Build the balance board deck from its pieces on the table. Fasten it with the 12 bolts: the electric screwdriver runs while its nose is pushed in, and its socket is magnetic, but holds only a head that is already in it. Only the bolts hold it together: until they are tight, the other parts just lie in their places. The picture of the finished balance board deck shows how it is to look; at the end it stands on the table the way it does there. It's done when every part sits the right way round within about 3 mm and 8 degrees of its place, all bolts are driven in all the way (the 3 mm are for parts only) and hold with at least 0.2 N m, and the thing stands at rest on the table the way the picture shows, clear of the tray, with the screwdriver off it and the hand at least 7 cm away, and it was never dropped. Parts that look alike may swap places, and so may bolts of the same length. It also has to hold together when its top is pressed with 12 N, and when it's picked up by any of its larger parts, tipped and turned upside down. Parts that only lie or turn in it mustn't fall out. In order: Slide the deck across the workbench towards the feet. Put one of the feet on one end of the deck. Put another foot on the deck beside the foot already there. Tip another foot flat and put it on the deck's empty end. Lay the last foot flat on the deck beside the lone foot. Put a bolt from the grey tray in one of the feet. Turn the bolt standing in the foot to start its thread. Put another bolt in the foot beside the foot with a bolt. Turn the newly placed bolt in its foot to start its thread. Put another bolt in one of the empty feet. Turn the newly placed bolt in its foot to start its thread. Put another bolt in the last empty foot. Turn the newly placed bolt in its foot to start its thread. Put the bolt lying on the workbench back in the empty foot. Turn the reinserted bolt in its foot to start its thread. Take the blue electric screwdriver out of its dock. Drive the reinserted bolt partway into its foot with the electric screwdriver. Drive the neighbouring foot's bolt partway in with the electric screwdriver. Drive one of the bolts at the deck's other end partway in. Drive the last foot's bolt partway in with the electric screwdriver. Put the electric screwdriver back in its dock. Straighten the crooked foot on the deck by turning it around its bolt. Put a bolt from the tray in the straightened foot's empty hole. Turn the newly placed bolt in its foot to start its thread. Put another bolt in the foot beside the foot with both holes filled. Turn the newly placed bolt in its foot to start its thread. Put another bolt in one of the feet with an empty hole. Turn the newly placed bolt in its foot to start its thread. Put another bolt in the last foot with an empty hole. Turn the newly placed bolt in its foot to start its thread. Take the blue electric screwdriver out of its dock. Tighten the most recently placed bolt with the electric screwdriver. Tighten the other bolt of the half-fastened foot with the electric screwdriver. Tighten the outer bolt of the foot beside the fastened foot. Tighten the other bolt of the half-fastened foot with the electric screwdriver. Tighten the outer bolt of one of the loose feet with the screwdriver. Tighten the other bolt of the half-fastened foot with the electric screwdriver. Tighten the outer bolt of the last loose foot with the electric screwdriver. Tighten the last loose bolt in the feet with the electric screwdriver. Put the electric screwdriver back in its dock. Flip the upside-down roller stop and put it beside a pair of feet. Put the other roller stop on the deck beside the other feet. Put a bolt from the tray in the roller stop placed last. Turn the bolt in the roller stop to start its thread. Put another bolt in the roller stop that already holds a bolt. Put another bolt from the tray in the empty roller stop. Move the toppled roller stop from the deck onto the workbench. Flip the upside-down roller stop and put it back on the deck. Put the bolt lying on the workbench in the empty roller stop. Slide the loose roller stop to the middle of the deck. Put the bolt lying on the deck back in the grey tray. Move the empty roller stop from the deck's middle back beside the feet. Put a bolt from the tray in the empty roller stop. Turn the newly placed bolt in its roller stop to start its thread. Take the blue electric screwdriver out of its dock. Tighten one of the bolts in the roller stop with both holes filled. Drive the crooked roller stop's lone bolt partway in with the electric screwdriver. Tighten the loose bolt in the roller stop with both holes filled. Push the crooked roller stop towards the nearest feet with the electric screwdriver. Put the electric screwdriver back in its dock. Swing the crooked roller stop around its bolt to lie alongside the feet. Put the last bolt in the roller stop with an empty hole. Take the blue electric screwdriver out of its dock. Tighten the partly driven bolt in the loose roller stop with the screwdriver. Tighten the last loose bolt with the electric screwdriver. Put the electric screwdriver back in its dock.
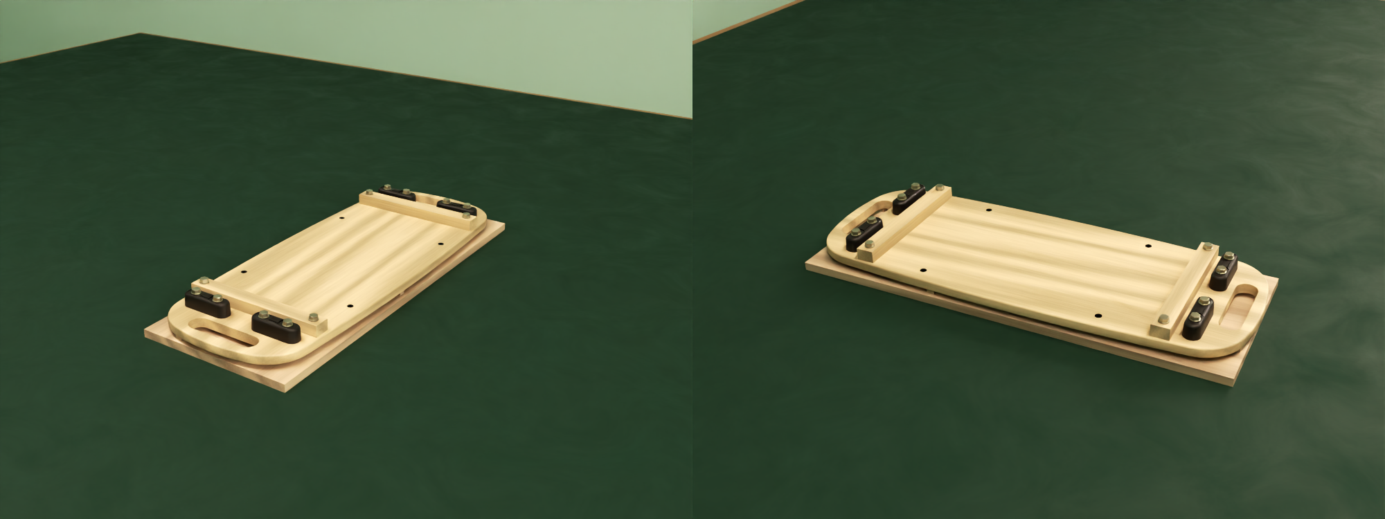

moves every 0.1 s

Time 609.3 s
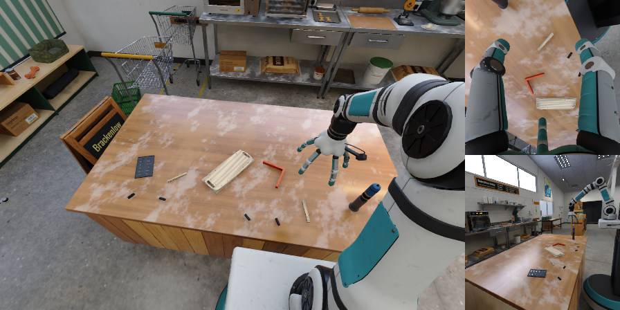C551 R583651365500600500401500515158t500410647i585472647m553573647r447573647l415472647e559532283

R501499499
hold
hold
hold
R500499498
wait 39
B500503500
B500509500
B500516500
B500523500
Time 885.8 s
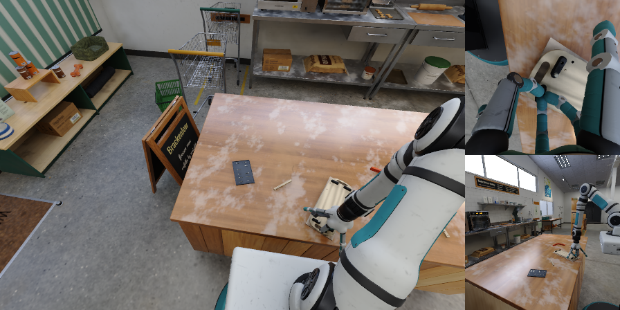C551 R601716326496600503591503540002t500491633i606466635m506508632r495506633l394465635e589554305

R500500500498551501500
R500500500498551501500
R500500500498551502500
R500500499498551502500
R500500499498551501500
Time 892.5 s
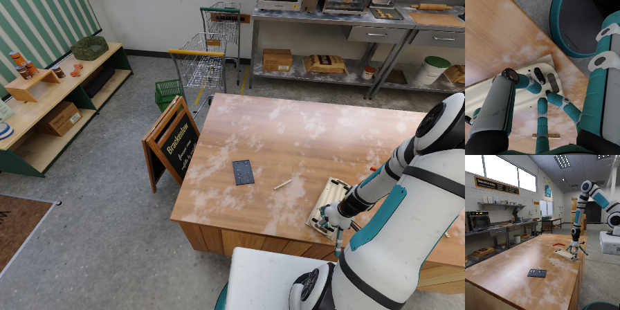C551 R601710327497600502407497537017t500483633i613463629m510513632r490513633l388464629e585550302

R504509494501520502500
R502507497500508501500
R500504499
R500501499
hold
hold
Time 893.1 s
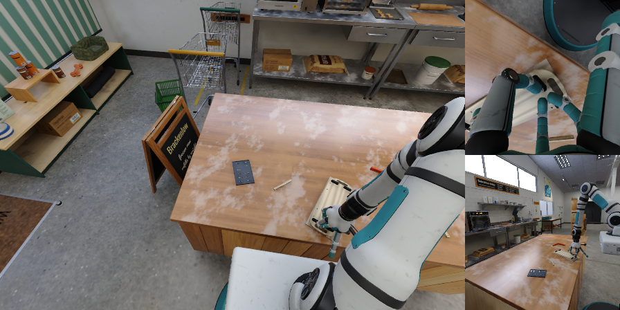C551 R602714326496600503416495553017t500483633i613463629m510513632r490513633l388464629e588553303

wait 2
R500501500
R500503500
R499504500
R499504499
hold
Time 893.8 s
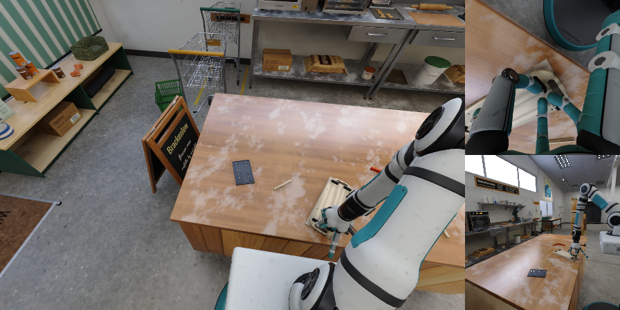C551 R602715326496600503416495553017t500483633i613463629m510513632r490513633l388464629e589554304

R500500499
hold
Rt500504500m498497500r502497500l499500500
Rt500505500m497496500r503496500
Rt500505500r503496500
Rt500505500m497496500r503495500
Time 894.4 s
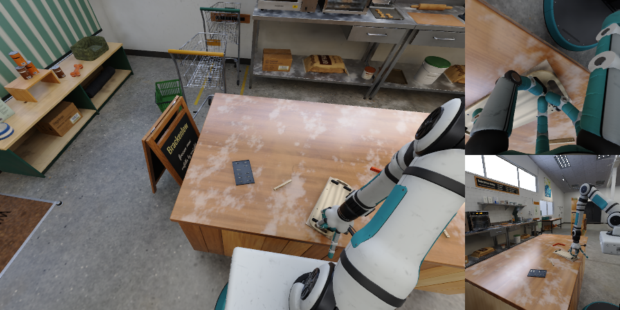C551 R602716326496600503416495553009t500488633i613463629m508510633r493510633l386463629e589554305

Rt500505500m497496500r503495500
Rt500505500m497496500r504495500
Rt500500499m499500499r505495501
Rt500502498i499501501m498498498r502499498l501500501
Ri497501502l503500502
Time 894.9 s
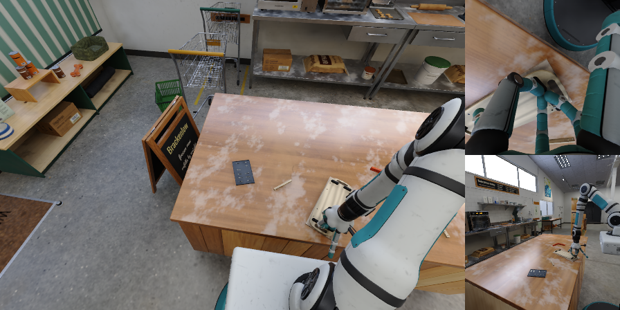C551 R602716326496600503416495553003t500490634i613463629m507508634r495506635l387464629e589554304

Ri497501503r501500496l503501503
Ri496501504m499499499l503501502
Ri496501504r501499498l504501503
Ri498501502l503501502
Rl503501502
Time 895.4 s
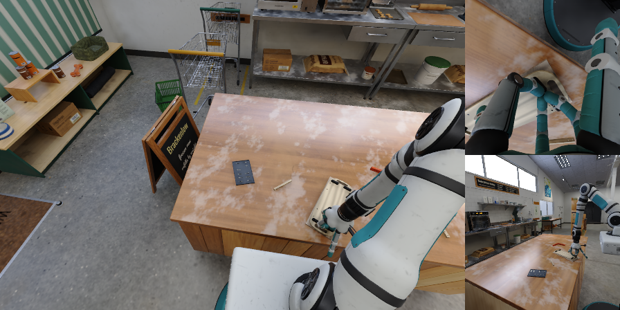C551 R602716326496600503416495553003t500491633i608465634m506508633r494507633l393465634e589554305

Ri501500499
hold
hold
R499500500
R498500500500508500500m500499499
R498500499500527501500
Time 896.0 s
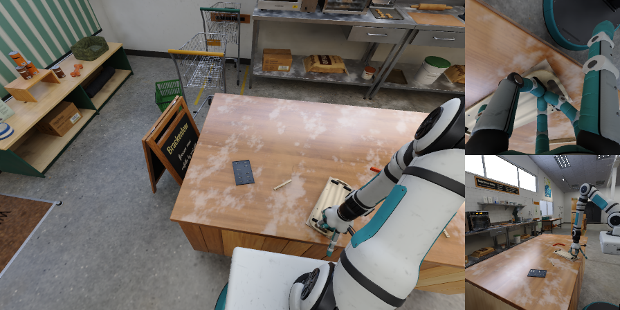C551 R602716326496600503418495557003t500491633i606466635m506508633r494507633l394466635e589554305

R499500498499543501500
R500499499498550501500
R500499499498551502500
R500500499498550502500
R500500499498550502500m498499499
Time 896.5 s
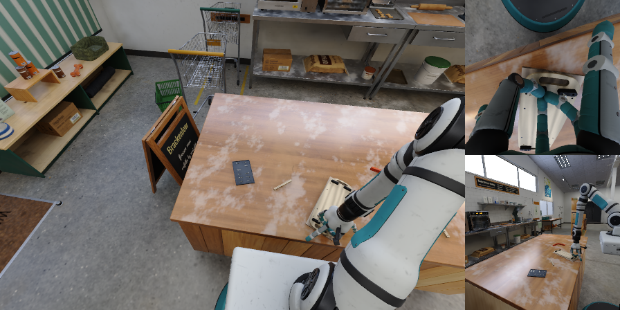C551 R601716326496600504492496600002t500492632i606466635m506508632r495507633l394466635e589554305

R500500500498550502500
R500500499498550501500
R500500499498550501500
R500500500498551502500
R500500500498552502500
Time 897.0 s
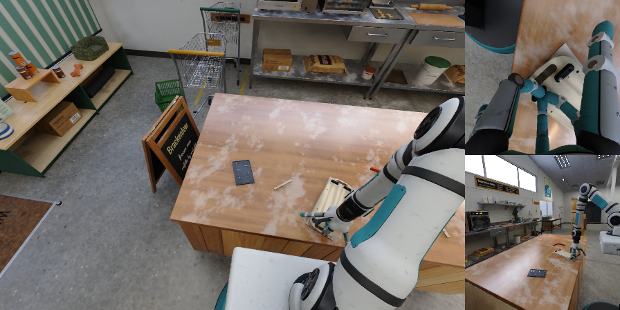C551 R601716326496600503576501565001t500492632i606466635m506507632r495507633l394466635e589554305

R500500499498552502500
R500500499498552502500
R500500500498553502500
R500500500498553502500m499499500
R500500500498553501500
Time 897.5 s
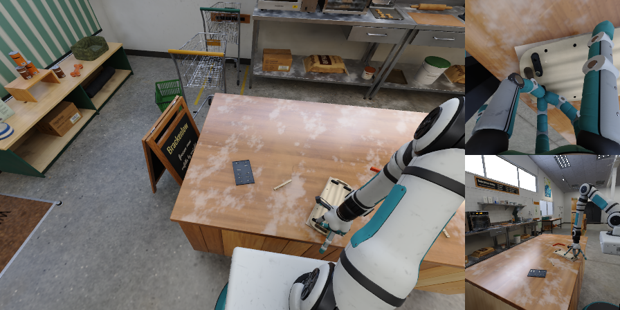C551 R601716326496600503596505472001t500492632i606466635m506508632r495507633l394466635e589554305

R500500499498553501500
R500500499498553502500
R501500499498553502500
R501500500498552502500
R500500499498552502500
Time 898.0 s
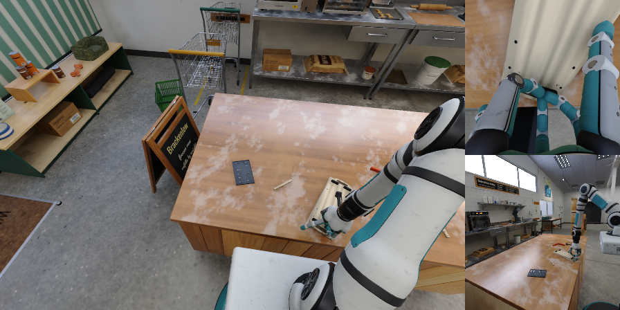C551 R602716326496600503529505404001t500492632i606466635m506507632r494507633l394466635e589554305

R500500499498553502500
R500500499497553502500
R500500499497551502500
R500499499499535501500i501500499
R500498499500513500500t500499500i501500500m500501500r500501500
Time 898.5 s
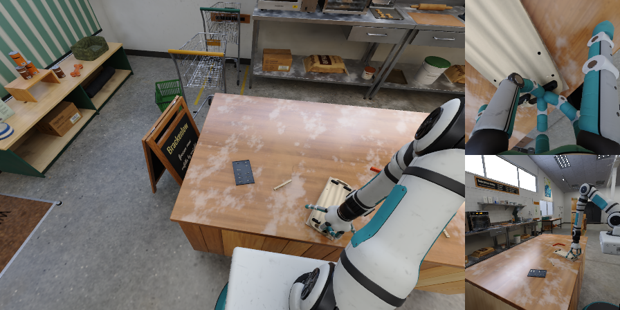C551 R602716326495600504444500417001t500492632i606466636m506507632r494507633l394466635e589554305

R500497499500487499500
R500497499501465499500t500499500m501501500r499501500
R500496499502453499500t500499500i501500500m501501500r499501500
R500494499503450498500t500496500i502499499m502503500r498503500l498499498
R499492499503449498500t500493500i504498497m504506500r496506500l495498497
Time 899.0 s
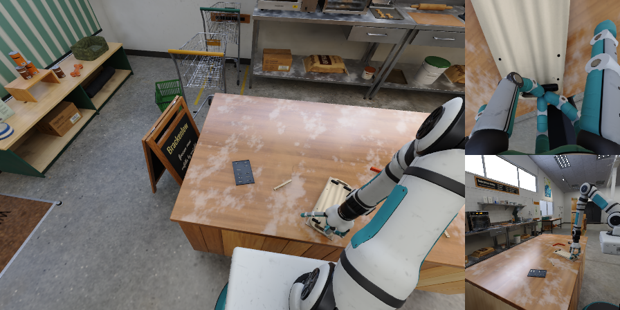C551 R602714326496600503501503400005t500490633i607466635m507509632r493508633l394466635e588553304

R499492499502449498500t500498500i504498496m501501500r500501500l495498496
R500492500502449499500t500498500i504498496m502502500r499502500l496499497
R500493500502450499500t500498500i504499496m501502500r499502500l497499498
R499495500502450498500
R499497500502449498500
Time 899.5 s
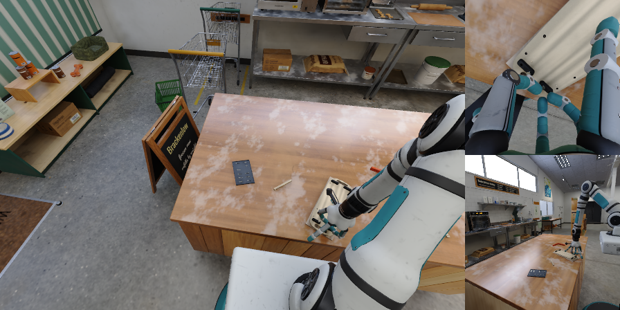C551 R601711326496600503582505443015t500484633i609465633m509513632r491513632l387463629e586550302

R499497500501449498500i503499497m500500501
R499497501501450498500l498500498
R498498501501450498500
R499499501501449499500
R499498501501449499500
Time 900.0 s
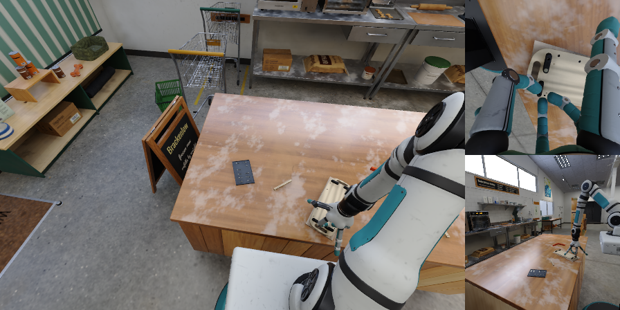C551 R601710327497600502594502534016t500484633i609465632m509513633r490513633l389464631e585550302

R499498501501450499500
R499498501501450499500l497499497
R499498501501449499500
R499498501501449499500
R499498501501449498500l498499498
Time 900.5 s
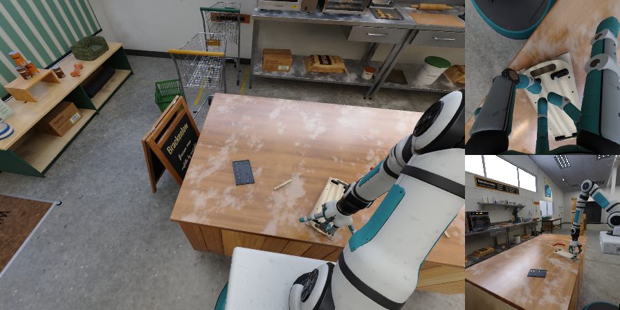C551 R600709328498600501535499594016t500484633i609465632m509513633r490513633l388464630e584549302

R499498501501450498500
R499498501500450499500
R499498501500449499500
R499498501500449499500
R498497501500449499500
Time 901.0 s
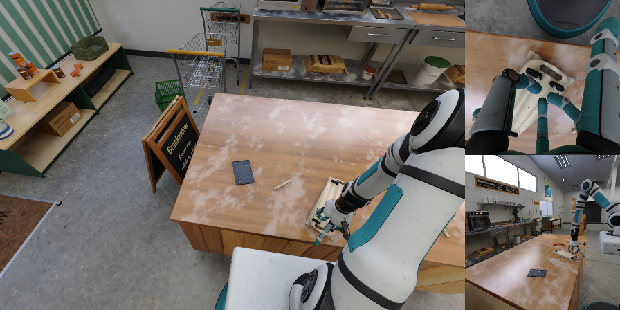C551 R600708329500600501437499577016t500484633i609465632m509513633r490513633l387463629e582549302

R498497501500450500500
R499498500500454500500
R500499500500460499500
R500499500500470499500
R499499500500481500500
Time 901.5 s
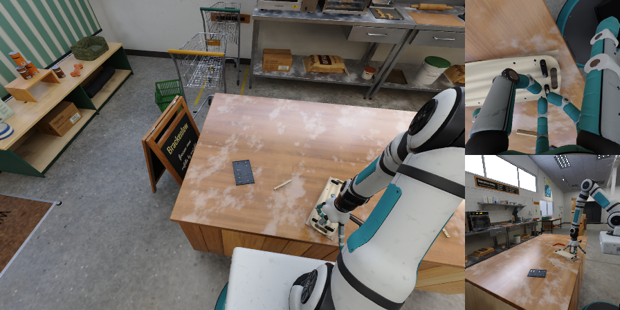C551 R599708330500600500400500510016t500484633i609465632m509513633r490513633l387463629e581548303

R499499499500491500500
R500499499500497500500
hold
hold
hold
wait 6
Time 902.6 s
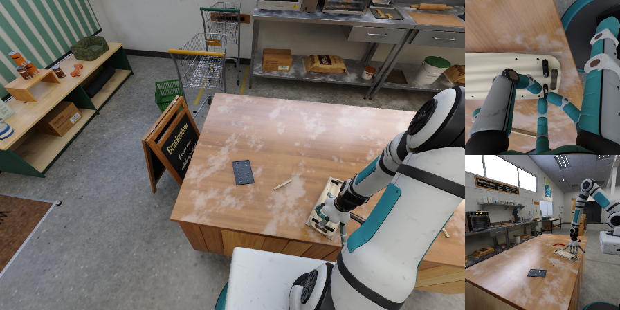C551 R599708330500600500400500501016t500484633i609465632m509513633r490513633l387463629e581548303

hold
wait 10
R502502497501510501500
R505506494502525502500
R507509491502534503500
R506510491501535503500
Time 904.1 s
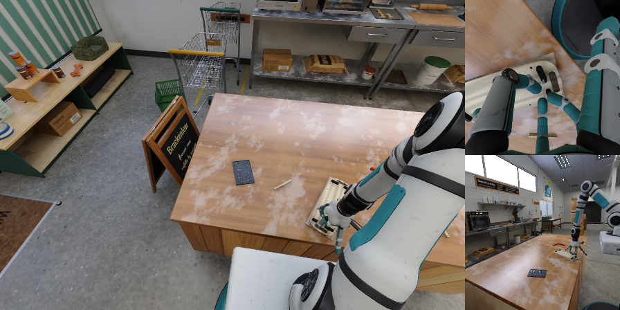C551 R601711328497600503408496538016t500484633i609465632m509513633r490513633l387463629e585550303

R504509493501526503500
R502508496500512501500
R501506497500503500500
hold
hold
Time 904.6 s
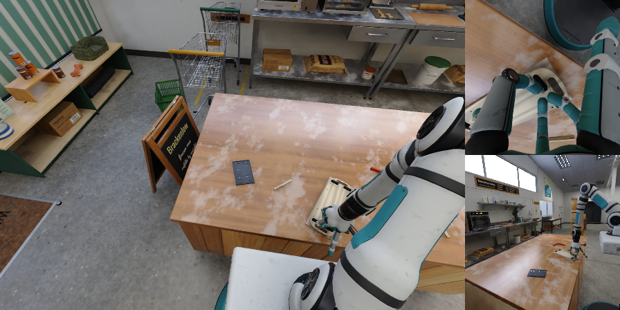C551 R602714326496600504416495554016t500484633i609465632m509513633r490513633l387463629e588553304

R500499499500500500500
hold
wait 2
R500500500
R499502500
R499503499
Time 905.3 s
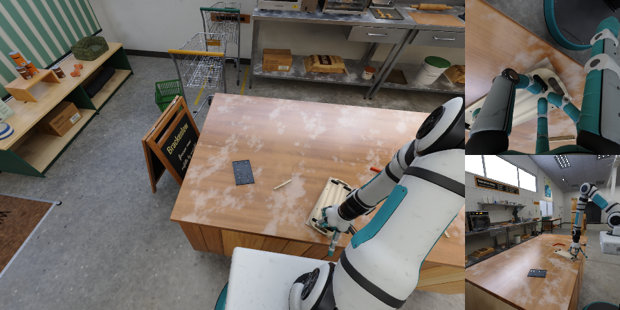C551 R602715327496600504416495554016t500484633i609465632m509513633r490513633l387463629e589553304

R499503498
R500502498
hold
hold
Rt500501500m499499500r500499500
Rt500504500m497496500r502497500
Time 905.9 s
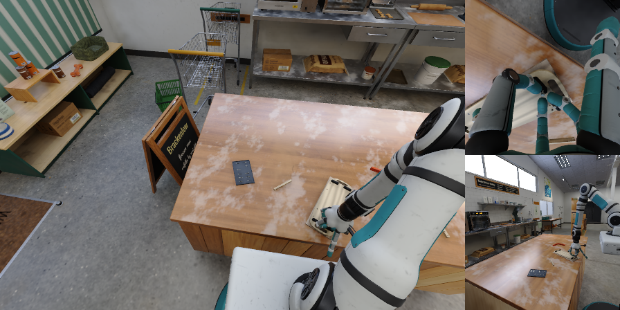C551 R602716326496600504416495554016t500484632i609465632m509513633r490513633l387463629e589554305

Rt500505500r503496500
Rt500505500m497495500r503496500
Rt500505500m497495499r503496500
Rt500505500m496495499r503496500
Rt500505500m496495501r504496500
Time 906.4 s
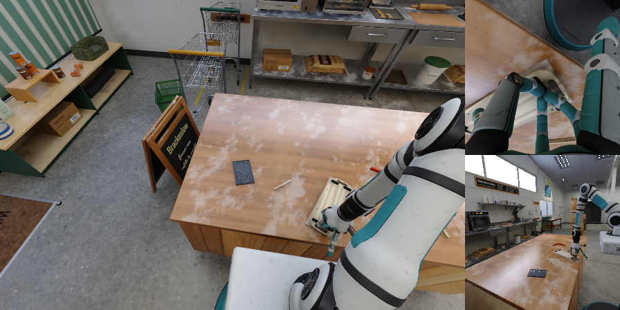C551 R602716326496600504416495554003t500491633i609465632m506507633r493508633l387463629e589554305

Rt500501499m499499499r501499499l501500500
Rt500501498i502499498m498499497r502499497l502501502
Ri501500499l503501503
hold
Ri500500499r501499499l501500501
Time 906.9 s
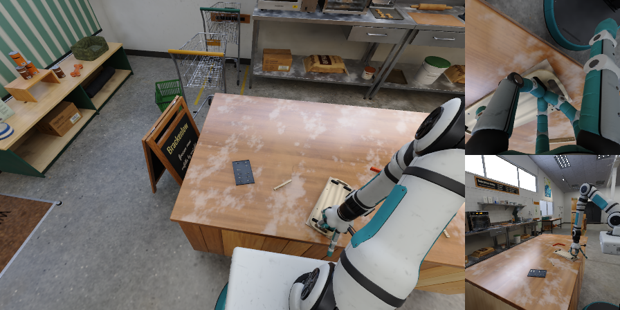C551 R602716326496600504416495554002t500492632i608465634m506507633r494508632l390464632e589554305

hold
Ri501499499
hold
hold
hold
hold
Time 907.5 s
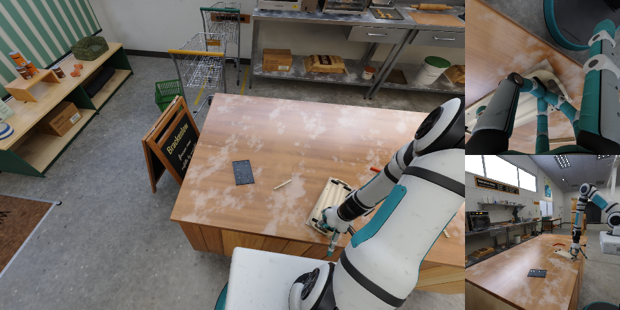C551 R602716326496600504416495554002t500492632i607465635m506507633r494508632l391464633e589554305

R499500498
R499500498499512501500
R499500498499533501500r500499499
R499500499498547501500
R499499498498552502500t500500501
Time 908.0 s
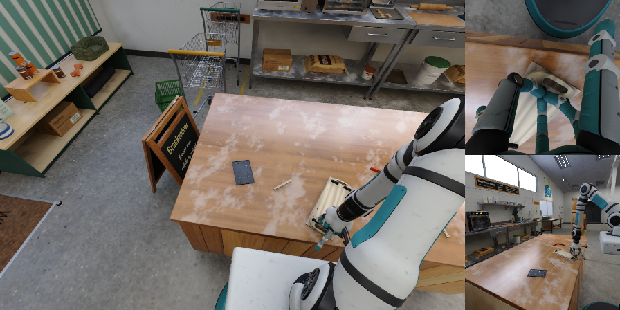C551 R601716326496600503445495583002t500492632i607465635m505507633r494508632l391464633e589554305

R499499499498553502500
R500500499498553502500r501499500
R500500499498553502500
R500500499498553502500
R500500499498553502500t500501499
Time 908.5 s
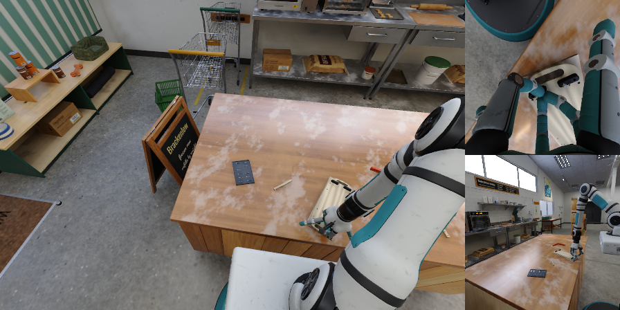C551 R601716326496600504548499587002t500491633i607465635m505507633r494508632l391464633e589554305

R500500499497553502500
R500500499497553502500r500499500
R499500500498553501500
R499500500498553501500
R499500499498552502500
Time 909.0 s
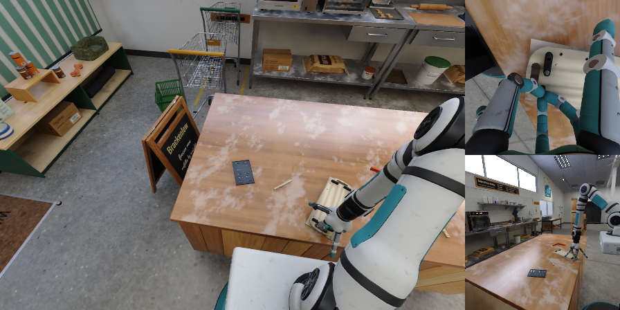C551 R601716326496600503600504507002t500492632i607465635m505507633r494508632l391464633e589554305

R499500499498552502500
R499500500498553502500
R500500500498553501500
R500500500498553501500
R500500500498553502500r501499499
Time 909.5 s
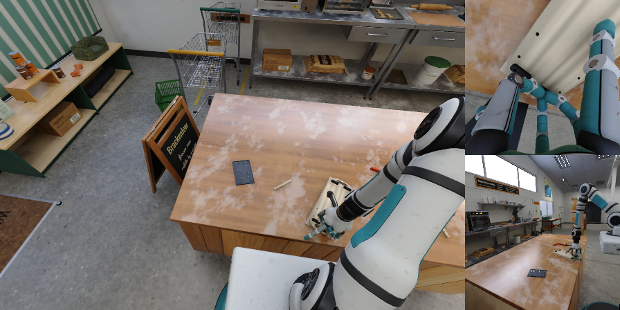C551 R601716326496600503568505427002t500492632i607465635m505507633r494508632l391464633e589554305

R500499500498553502500
R500499500498553501500
R500499500498553501500r501499500
R500499500498552502500
R500499499498552502500
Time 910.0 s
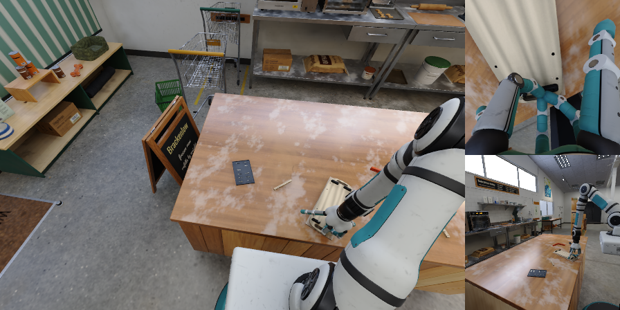C551 R601716326496600504467502406001t500492632i607465635m505506632r494507632l391464633e589554305

R500499499498541501500i501500499m499500500
R500499499499520500500i501500500m499500500r499500500
R500498499500494500500t500499500m500501500r499501500
R499497499501471499500i501500499
R500496499502456499500t500498500m501501500r499502500
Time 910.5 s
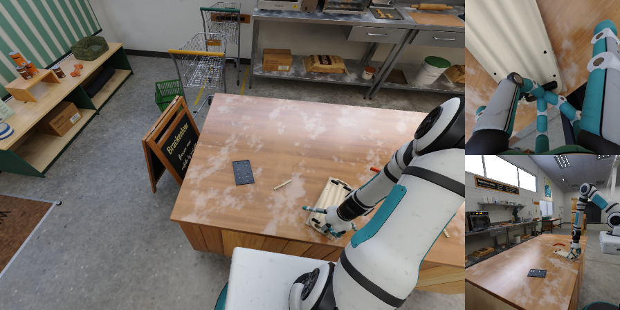C551 R601715326496600503468502405003t500491632i607465634m505507633r493508632l391464633e589554305

R500494499502450499500t500496500i501499499m503503500r498503500l499500499
R500493499503450498500t500493500i503499498m504506500r496506500l498500498
R500492499503450498500t500491501i504499497m505507500r496507501l497499497
R500492499502449499500t500498501i504499496m501502500r499502501
R500493499502449499500t500499500i503499497m501502500r500501500
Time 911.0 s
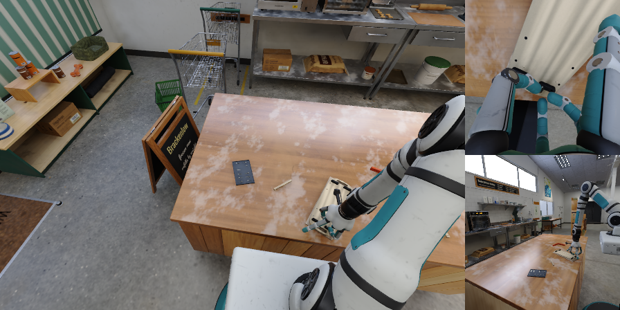C551 R601712326496600503558505419017t500484633i610464631m510513632r490514633l391465633e587551302

R500495500502449498500r501499500
R499496501502450498500t500499500i504499496l496499496
R499497501501450498500
R499498500501449498500
R499498501502449498500
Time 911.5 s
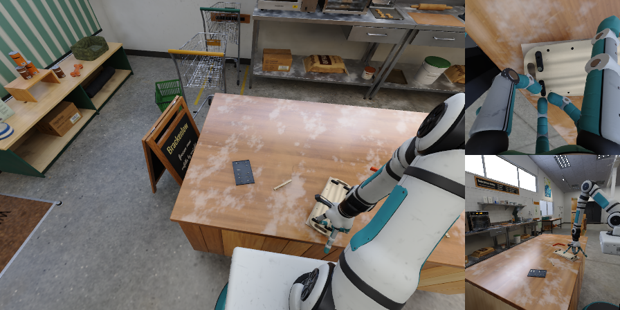C551 R601710327497600502600503501017t500483633i610465632m510514632r490513633l390465632e586550302

R498498500502450499500
R498498500501450499500
R499498500501449498500
R499498501501449498500
R498498501501449498500
